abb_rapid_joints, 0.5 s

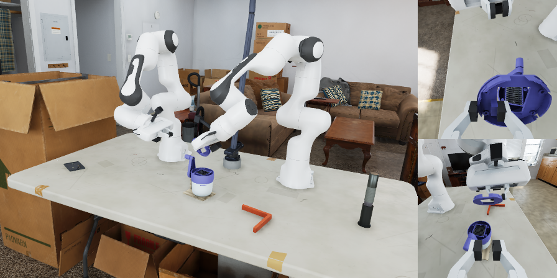R joints 70 -12 -63 151 83 68 -141, 446 -142 270, 1 98 -20, 100 -2 -6, 14. L joints 9 0 21 137 73 42 -123, 483 28 254, -2 -73 -68, -99 8 -6, 24. Camera 1617 576 662, -87 -39 -28, -42 91 4
T_ROB_R: MoveAbsJ [69.6,-11.7,-63.4,151.5,83.3,67.7,-141.1], vmax, fine, tool0;
T_ROB_R: g_MoveTo 13.9;
T_ROB_L: MoveAbsJ [9.5,0.0,21.2,137.2,72.9,42.0,-122.8], vmax, fine, tool0;
T_ROB_L: g_MoveTo 24.2;

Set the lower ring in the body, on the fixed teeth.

T_ROB_R: MoveAbsJ [45.0,-28.4,-53.4,158.8,52.1,58.1,-122.6], vmax, fine, tool0;
T_ROB_L: MoveAbsJ [14.5,1.8,26.4,136.2,16.6,35.8,-74.4], vmax, fine, tool0;
T_ROB_L: g_MoveTo 14.1;
